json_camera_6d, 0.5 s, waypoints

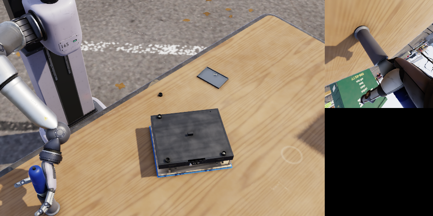R -381 258 954, -76 61 -23, 64 77 -8, 81, tips 12 -11 103, 18 89 104, 3 90 105, -11 90 102. Base. Camera 1788, 1 -64 -77
{"arm": {"position": [-0.381, 0.258, 0.954], "rotation": [-0.125, 0.210, 0.970, 0.638, 0.765, -0.084], "gripper": 0.081, "thumb": [0.012, -0.011, 0.103], "index": [0.018, 0.089, 0.104], "middle": [0.003, 0.090, 0.105], "ring": [-0.011, 0.090, 0.102]}, "base": [0.000, 0.000, 0.000]}

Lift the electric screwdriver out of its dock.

{"arm": {"position": [-0.381, 0.258, 0.954], "rotation": [-0.124, 0.210, 0.970, 0.639, 0.765, -0.084], "gripper": 0.011, "thumb": [0.024, 0.028, 0.102], "index": [0.017, 0.037, 0.084], "middle": [0.004, 0.045, 0.086], "ring": [-0.010, 0.053, 0.094]}, "base": [0.000, 0.000, 0.000]}
